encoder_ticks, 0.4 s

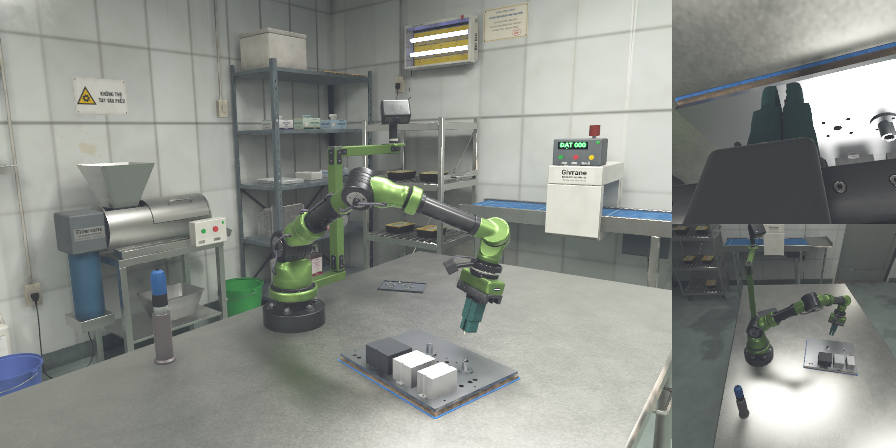R joints 12 54 48 76 -69 96 -57, 457 110 825, -19 -14 -97, 91 -40 -12, 6. Camera 948 -901 1259, -65 74 -18, 75 66 -2
2179,2668,2589,2917,1259,3144,1405,6

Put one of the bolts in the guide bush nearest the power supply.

2081,2752,2424,2657,1154,3304,1239,0
